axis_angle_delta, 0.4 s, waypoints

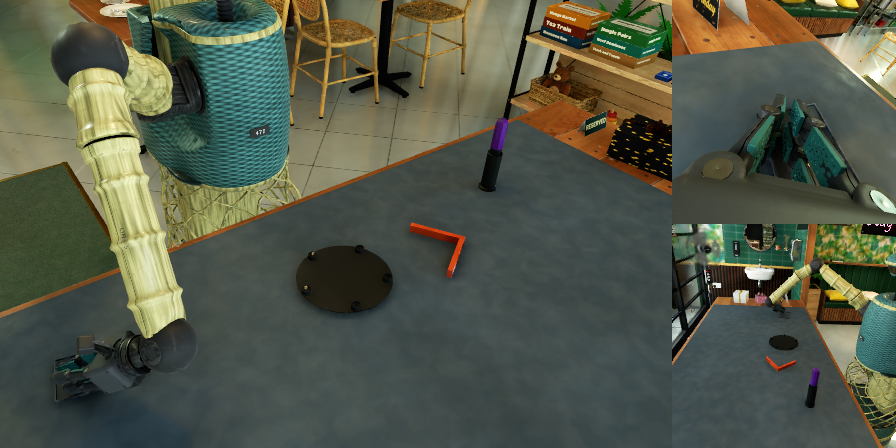R 677 -644 33, -58 -61 -53, -73 69 0, 9. Camera 1401 -633 830, -63 48 -61, 58 81 3

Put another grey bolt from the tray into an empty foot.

position: 0.0 0.1 0.2; rotation: 0.09 -0.04 1.00 0.4; gripper: 0.6
